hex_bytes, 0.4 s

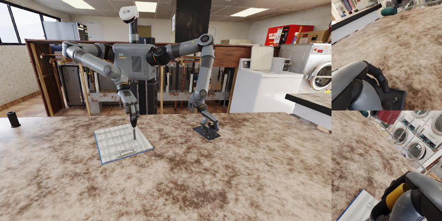R -160 332 720, 4 100 -2, 52 -4 -85, 27, tips 16 27 123, 26 70 125, 6 70 124, -14 42 56. L 265 460 779, -10 96 -25, -94 -1 33, 1, tips 18 -34 107, 25 -59 109, 6 -44 75, -13 -40 66. Base. Camera 1245, 1 38 92, 100 -2 0

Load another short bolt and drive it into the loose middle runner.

7F780183C800800800E1E800800800800800800800800800800800800800800800800800800FC1800800800800800800800800800800800800800800800
